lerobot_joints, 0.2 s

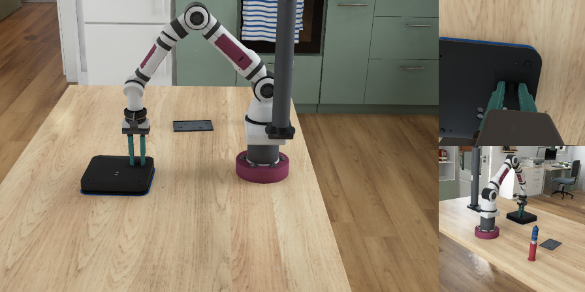R joints -5 39 106 -11 41 86, 395 35 51, 0 0 -100, -100 3 0, 22. Camera 144 1802 893, 0 -91 -41, -100 0 1
{"j1.pos": -5.2, "j2.pos": 38.5, "j3.pos": 106.4, "j4.pos": -10.7, "j5.pos": 40.5, "j6.pos": 86.4, "grip.pos": 27}

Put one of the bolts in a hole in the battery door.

{"j1.pos": -5.2, "j2.pos": 38.3, "j3.pos": 106.4, "j4.pos": -10.8, "j5.pos": 40.9, "j6.pos": 86.4, "grip.pos": 27}
